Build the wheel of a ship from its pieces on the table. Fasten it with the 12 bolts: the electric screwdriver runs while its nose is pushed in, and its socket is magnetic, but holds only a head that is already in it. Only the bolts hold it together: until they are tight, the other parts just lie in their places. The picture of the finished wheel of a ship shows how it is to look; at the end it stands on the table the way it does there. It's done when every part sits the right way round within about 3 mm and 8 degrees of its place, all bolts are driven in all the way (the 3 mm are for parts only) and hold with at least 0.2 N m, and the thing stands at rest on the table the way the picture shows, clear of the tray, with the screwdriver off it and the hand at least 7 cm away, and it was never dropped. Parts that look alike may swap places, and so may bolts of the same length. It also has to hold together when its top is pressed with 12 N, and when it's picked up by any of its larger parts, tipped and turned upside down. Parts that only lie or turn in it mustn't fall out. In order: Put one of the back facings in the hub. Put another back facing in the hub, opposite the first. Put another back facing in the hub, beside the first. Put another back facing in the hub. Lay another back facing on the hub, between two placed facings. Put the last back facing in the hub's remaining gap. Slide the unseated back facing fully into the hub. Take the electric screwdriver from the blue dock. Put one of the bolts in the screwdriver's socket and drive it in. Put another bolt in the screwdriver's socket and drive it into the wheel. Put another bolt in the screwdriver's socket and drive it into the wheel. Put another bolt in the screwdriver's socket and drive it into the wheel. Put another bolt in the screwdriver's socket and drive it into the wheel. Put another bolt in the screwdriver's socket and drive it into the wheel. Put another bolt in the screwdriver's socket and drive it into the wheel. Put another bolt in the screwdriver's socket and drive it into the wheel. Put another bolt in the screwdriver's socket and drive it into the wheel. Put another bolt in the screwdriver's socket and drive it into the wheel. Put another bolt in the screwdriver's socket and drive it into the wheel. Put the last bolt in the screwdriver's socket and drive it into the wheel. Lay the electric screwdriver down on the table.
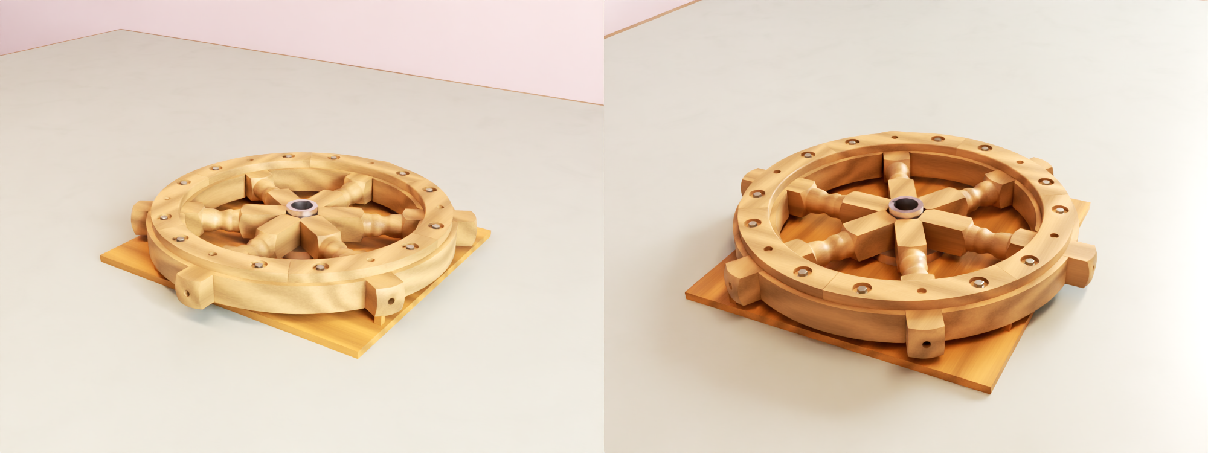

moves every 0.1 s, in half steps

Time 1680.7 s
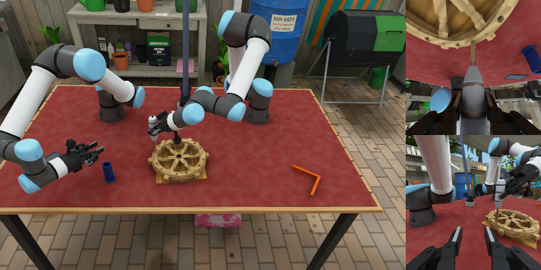C540 R395707470560510579579500439040 L451701495436565542444499417037

hold
hold
hold
hold
hold
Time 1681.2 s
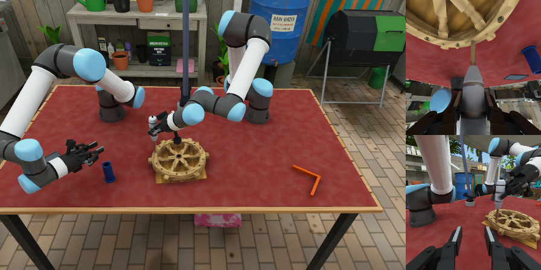C540 R395707470560510579579500439040 L451701495436565542444499417037

hold
hold
hold
L500506500
hold
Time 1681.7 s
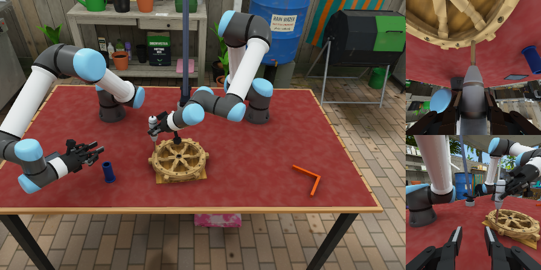C540 R395707470560510579579500439040 L451701495436565542444499417037

L500506500
hold
L500506500
hold
L501506502
